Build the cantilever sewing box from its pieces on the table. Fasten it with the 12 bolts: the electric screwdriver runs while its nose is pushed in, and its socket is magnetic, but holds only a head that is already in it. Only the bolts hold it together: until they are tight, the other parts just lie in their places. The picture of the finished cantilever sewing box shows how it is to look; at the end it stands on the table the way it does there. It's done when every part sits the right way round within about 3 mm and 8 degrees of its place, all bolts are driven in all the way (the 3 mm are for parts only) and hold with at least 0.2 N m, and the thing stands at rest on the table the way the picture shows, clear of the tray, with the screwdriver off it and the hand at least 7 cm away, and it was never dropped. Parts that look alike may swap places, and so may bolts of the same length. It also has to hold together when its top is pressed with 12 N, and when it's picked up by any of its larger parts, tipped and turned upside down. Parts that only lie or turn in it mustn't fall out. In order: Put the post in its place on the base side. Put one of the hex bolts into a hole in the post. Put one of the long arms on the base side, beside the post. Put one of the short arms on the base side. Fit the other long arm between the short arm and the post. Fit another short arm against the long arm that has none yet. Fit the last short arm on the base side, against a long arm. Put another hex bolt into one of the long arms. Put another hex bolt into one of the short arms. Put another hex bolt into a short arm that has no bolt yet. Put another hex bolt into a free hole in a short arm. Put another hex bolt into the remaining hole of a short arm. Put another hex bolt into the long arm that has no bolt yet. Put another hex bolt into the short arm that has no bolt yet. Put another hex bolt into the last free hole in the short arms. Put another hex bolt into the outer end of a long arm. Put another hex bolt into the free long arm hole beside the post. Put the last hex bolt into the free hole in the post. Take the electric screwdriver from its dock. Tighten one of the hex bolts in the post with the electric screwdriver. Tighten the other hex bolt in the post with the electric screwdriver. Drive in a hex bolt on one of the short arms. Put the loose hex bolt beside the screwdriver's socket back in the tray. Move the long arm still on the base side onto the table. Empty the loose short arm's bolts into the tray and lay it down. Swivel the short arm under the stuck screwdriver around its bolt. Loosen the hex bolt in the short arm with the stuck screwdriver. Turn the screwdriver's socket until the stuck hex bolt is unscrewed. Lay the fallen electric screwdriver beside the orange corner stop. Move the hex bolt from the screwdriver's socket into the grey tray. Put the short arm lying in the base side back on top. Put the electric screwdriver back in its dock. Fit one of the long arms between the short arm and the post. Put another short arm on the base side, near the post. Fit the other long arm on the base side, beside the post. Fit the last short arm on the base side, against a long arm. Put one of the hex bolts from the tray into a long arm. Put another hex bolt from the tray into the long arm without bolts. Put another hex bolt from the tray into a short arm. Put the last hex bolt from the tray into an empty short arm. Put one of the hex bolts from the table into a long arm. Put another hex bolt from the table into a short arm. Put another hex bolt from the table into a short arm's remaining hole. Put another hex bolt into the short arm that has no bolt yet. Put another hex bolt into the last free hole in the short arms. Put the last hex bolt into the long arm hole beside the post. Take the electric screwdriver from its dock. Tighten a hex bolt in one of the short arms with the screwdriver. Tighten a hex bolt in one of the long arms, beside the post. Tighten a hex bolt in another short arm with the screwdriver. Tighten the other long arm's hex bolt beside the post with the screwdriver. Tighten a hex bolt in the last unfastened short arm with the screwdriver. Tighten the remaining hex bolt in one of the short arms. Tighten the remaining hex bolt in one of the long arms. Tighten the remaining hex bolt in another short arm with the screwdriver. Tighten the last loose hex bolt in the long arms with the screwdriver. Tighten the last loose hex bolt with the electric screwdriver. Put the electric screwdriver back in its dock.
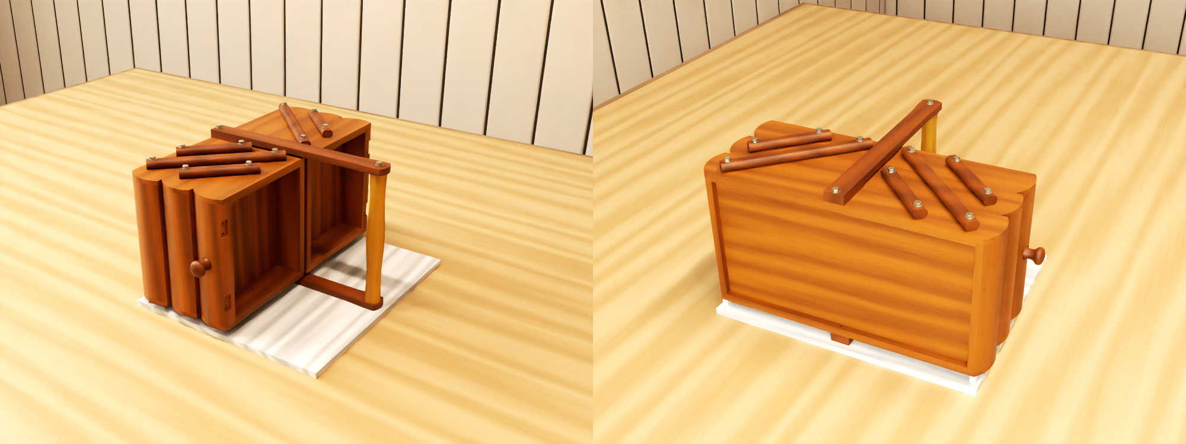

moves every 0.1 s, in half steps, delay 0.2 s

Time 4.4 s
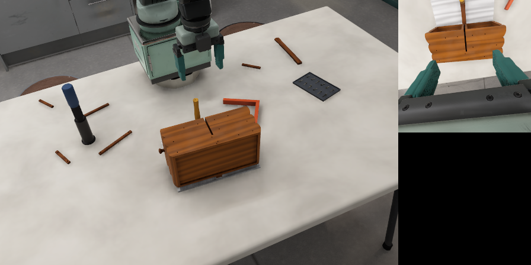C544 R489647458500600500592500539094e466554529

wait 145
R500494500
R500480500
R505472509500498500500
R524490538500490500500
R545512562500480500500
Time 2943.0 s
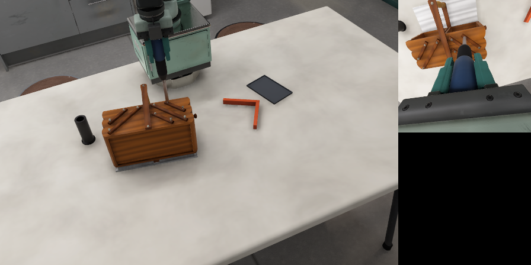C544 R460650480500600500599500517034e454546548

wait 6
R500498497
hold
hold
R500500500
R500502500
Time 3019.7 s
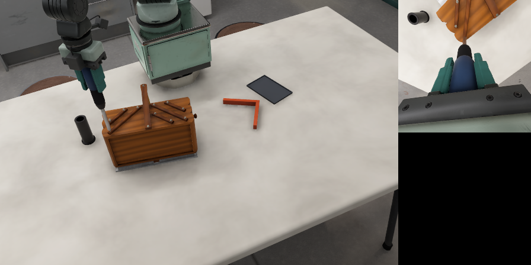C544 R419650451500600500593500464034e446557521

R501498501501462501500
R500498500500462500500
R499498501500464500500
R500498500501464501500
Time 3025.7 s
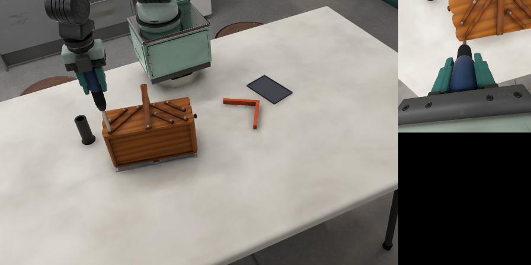C544 R420651451500600500598500517034e443557521

hold
hold
hold
R499508501
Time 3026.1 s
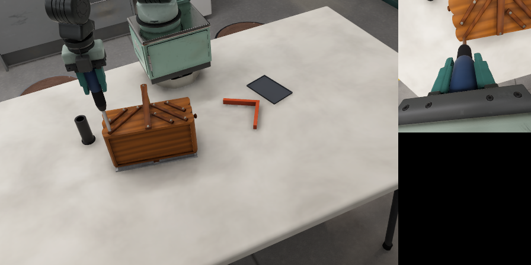C544 R420651451500600500598500517034e443557521

hold
hold
hold
R500508500
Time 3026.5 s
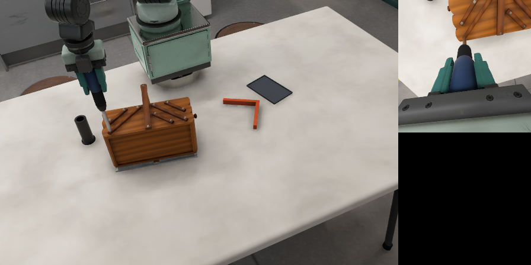C544 R420651451500600500598500517034e443557521

hold
hold
hold
hold
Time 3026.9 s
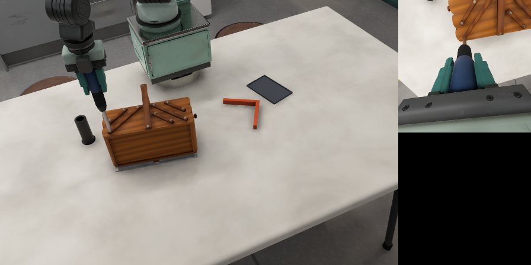C544 R420652451500600500598500517034e443558521

hold
hold
R499508501
hold
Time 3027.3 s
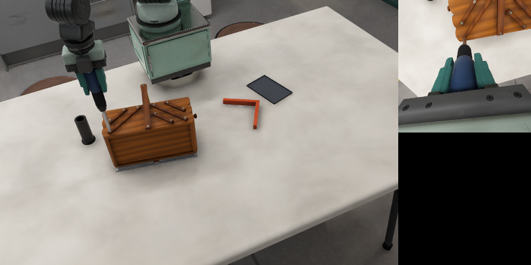C544 R420652451500600500598500517034e443558521

hold
hold
R500508500
hold
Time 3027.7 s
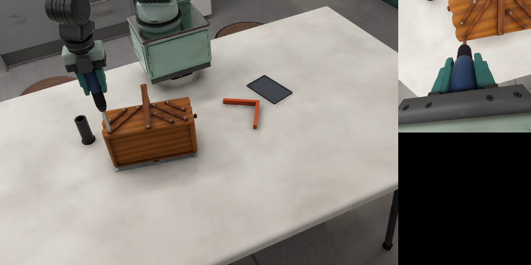C544 R420652451500600500598500517034e443558521

hold
hold
hold
hold
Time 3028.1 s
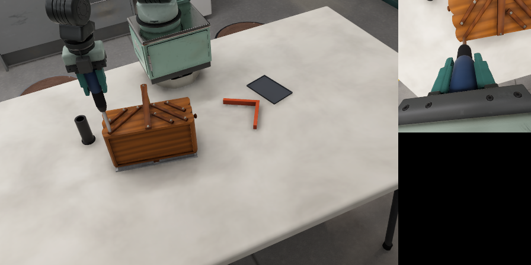C544 R420652451500600500598500517034e443558521

hold
R500508500
hold
hold
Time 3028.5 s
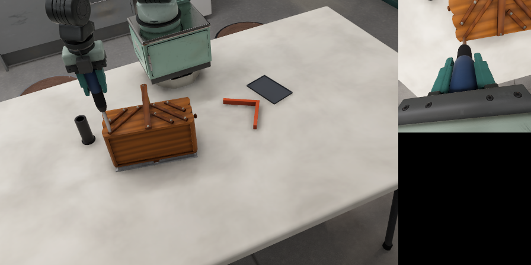C544 R420652451500600500598500518034e443558521

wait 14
R499504501
R499500501
R500496500
R500494500
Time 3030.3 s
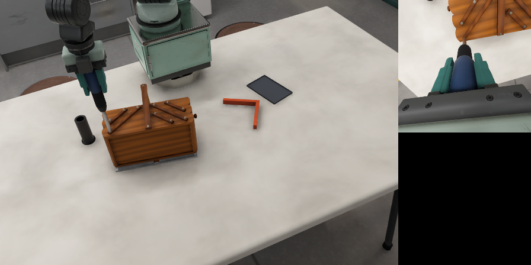C544 R420652451500600500598500517034e443557521

R500492500
R499490501
R500488500
hold
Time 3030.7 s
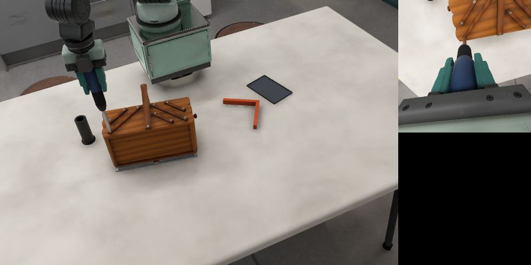C544 R420651451500600500598501517034e443557522

hold
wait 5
R498488504
R498476507
R495478524
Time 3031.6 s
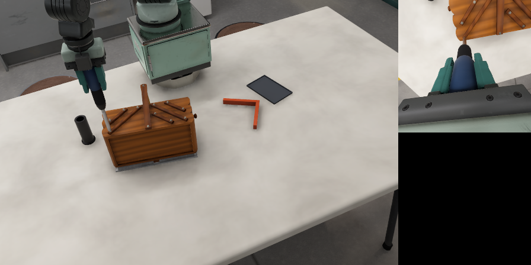C544 R420649451499600500598501517034e443557522

R493490542499500499500
R494502538
R496506523
R498506510
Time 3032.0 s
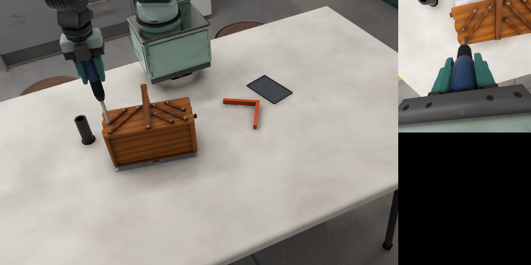C544 R419647458500600499598500517034e443553528

hold
hold
hold
hold
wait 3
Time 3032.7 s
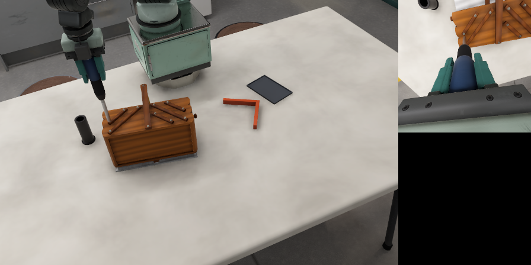C544 R418648459500600499598500517034e443553529

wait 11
R500498503
R498498507
R497498511
R497500511
R498500507
R500498506
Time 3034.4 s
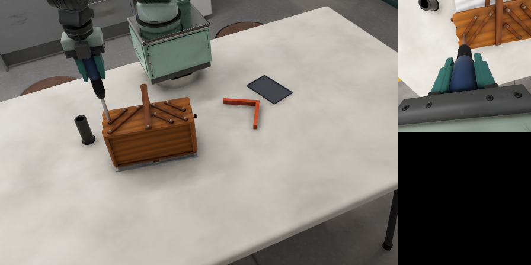C544 R418648461500600499598500517034e443552530

R500498503
hold
hold
hold
hold
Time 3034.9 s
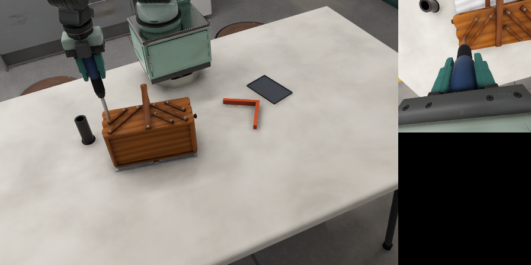C544 R418648462500600499598500517034e443552531

hold
hold
hold
R501498501
R503498503
R503498503499500501500
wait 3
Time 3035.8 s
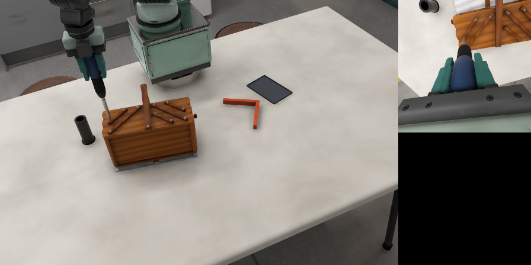C544 R418648462499600498598501517034e443552531

hold
hold
hold
hold
R499498499
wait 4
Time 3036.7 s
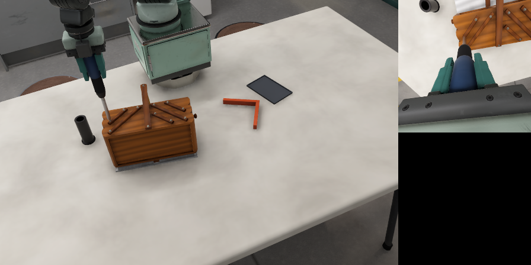C544 R418648462499600498598501517034e443552531

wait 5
R500500500
hold
R500502500
hold
R500500500
R500500500
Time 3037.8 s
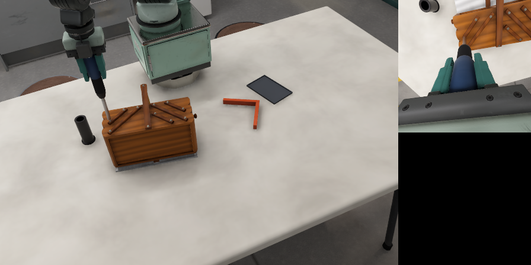C544 R418649462499600498598501517034e443552531

R500500500500488500500
R500498500500472500500
R500498500500464500500
R500498500500462500500
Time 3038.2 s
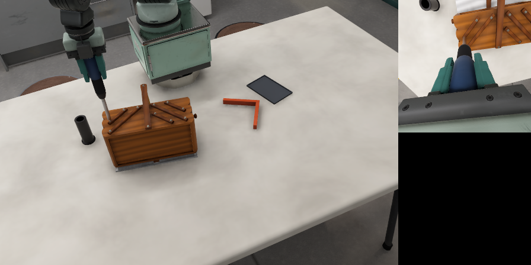C544 R418649462500600498596501527034e443552531

R500498500500462500500
R500498500500464500500
R500498500500486500500
R500498500500516500500
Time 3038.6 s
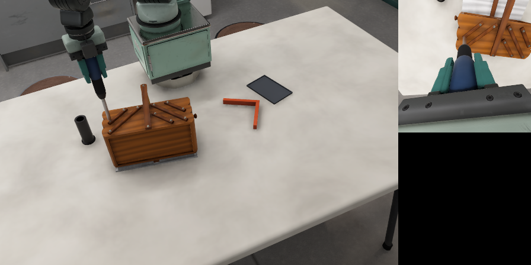C544 R418649462500600498585501553034e441552531

R500498500500534500500
R500498500500538500500
R500498500500538500500
R500498500500538500500
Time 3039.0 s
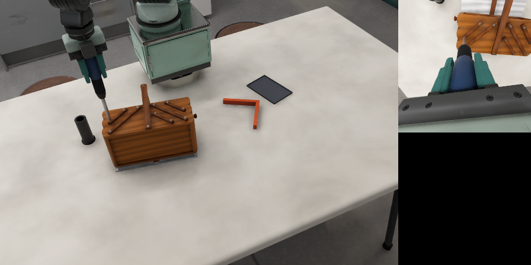C544 R418649462500600498593501536034e442552531

R500498500500526500500
hold
hold
hold
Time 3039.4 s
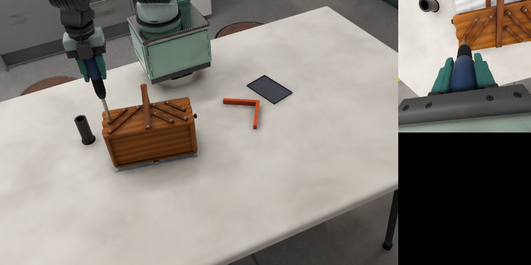C544 R418649462499600498598501518034e443552531

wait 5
R499498499501500499500
R499500499
hold
hold
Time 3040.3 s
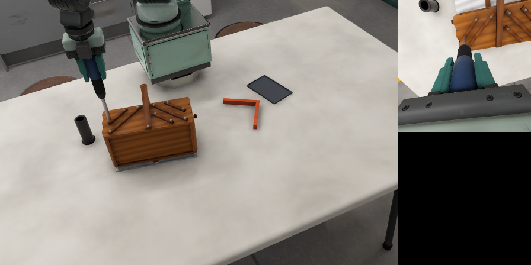C544 R418650462500600499598500518034e443552530

R500498500
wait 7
R499498499
hold
hold
R500500500
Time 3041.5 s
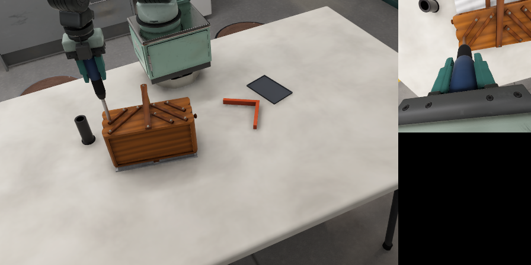C544 R418650462500600499598500518034e443553530

R500502500
R500504500
R500508500
R500510500
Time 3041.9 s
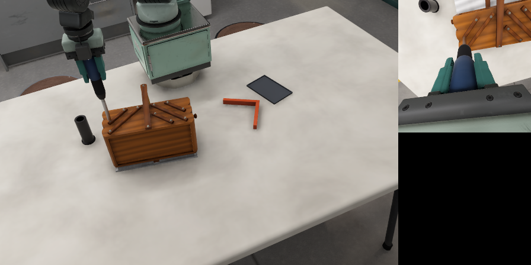C544 R418650462500600499598500518034e443553530

R500510500
hold
R500508500
hold
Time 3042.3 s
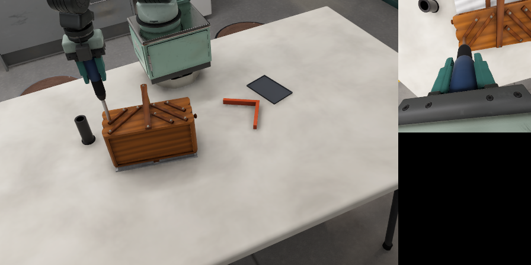C544 R418651462500600499598500518034e443553529

R500508500
hold
hold
R500508500
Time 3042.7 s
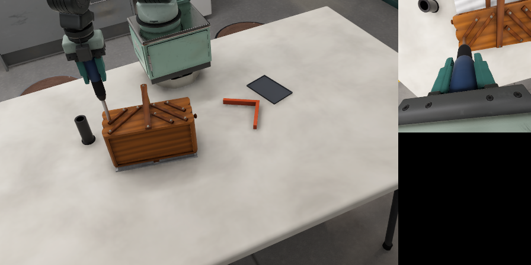C544 R418651462500600499598500518034e443553529

hold
hold
hold
R500508500
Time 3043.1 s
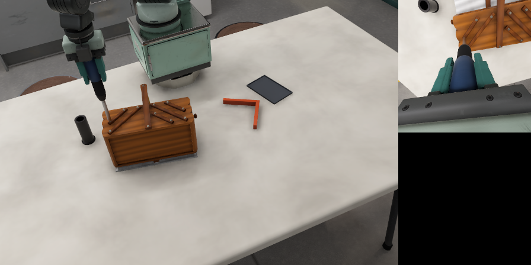C544 R418651462500600499598500518034e443553529

hold
hold
hold
R500508500
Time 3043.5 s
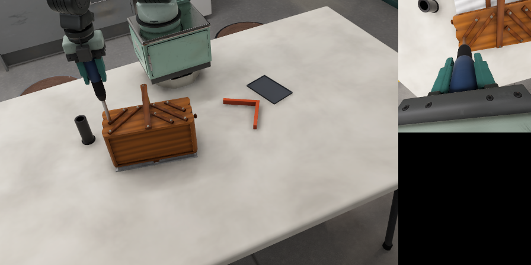C544 R418651462500600499598500518034e443553529

hold
hold
hold
R500508500
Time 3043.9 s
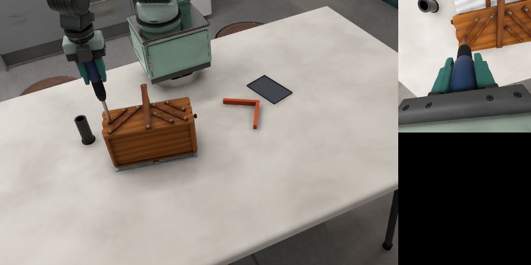C544 R418651462500600500598500518034e443553529

hold
hold
hold
R500508500
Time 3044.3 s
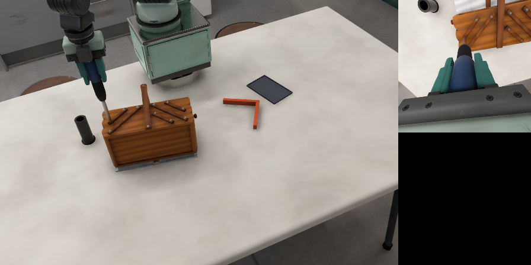C544 R418651462500600500598500518034e443553529

hold
hold
hold
R500508500
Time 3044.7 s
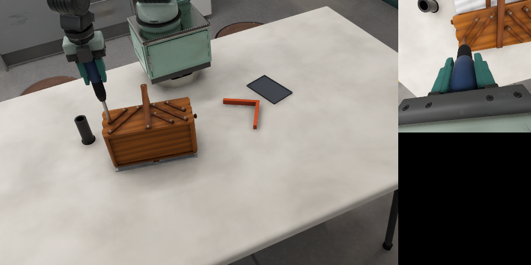C544 R418651462500600500598500518034e443553529

hold
hold
hold
hold
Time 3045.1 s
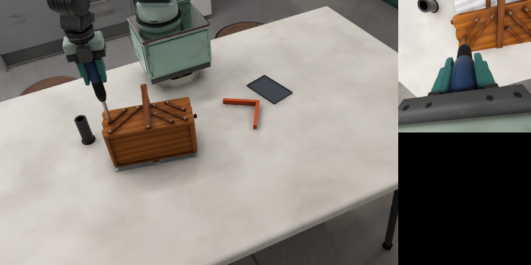C544 R418652462500600500598500518034e443553529

R500508500
hold
hold
hold
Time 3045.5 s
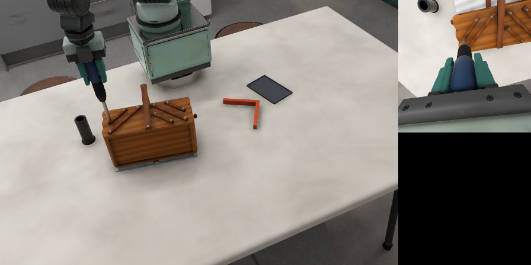C544 R418652462500600500598500518034e443553529

R500508500
hold
hold
hold
